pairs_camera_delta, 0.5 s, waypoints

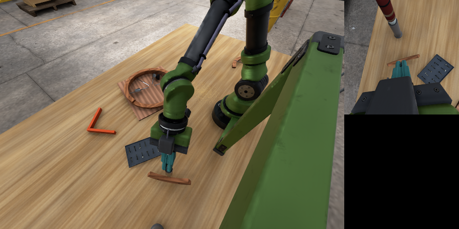R -12 142 350, -10 90 42, -95 -21 21, 4. Camera 534, 0 -55 -83

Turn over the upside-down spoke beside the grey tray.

position x=+11 y=-23 z=+109 rotation rx=+8.0 ry=-6.9 rz=-6.9 grip=+2
